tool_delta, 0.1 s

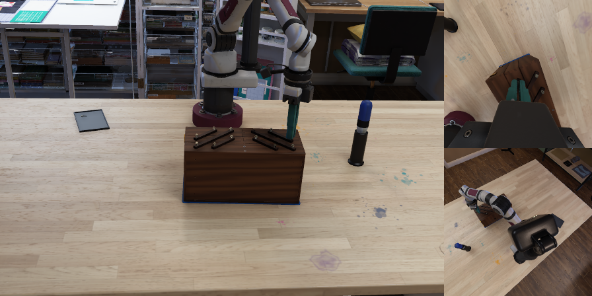R 206 630 1255, 0 100 0, -45 0 -89, 4. Camera 808, 2 48 88, 100 -4 0

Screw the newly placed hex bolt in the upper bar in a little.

R498500502501499557496
